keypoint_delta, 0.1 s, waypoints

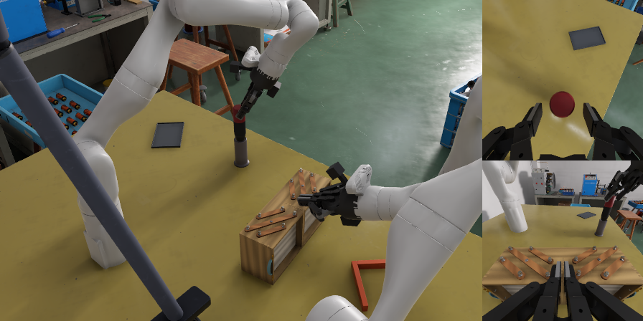R 125 780 888, -76 38 53, 57 0 82, 4. L -21 742 1257, -49 87 11, 22 0 98, 63. Camera 945, -2 60 80, 100 4 0

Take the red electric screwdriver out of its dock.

R500499501497502494502502502 L486522503499500486505500513
